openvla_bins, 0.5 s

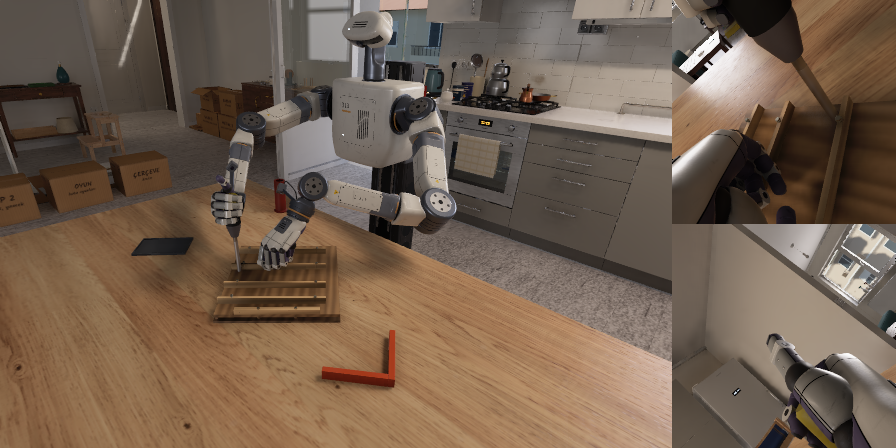R -203 -49 891, 79 9 -61, -62 5 -79, 0, tips 67 94 80, 21 37 79, 5 37 78, -11 36 77, -29 45 75. L -145 112 979, -1 90 43, 71 -29 64, 3, tips 17 -34 106, 18 -60 108, 6 -43 75, -10 -40 66, -21 -39 59. Base. Camera 564, 1 -90 -43

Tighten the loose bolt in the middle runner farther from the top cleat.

128 124 126 128 128 128 0 128 128 128 128 128 128 128 128 128 128 128 128 128 128 128 128 128 128 128 128 128 8 128 128 128 128 128 128 128 128 128 128 128 128 128 128 128 128 128 128
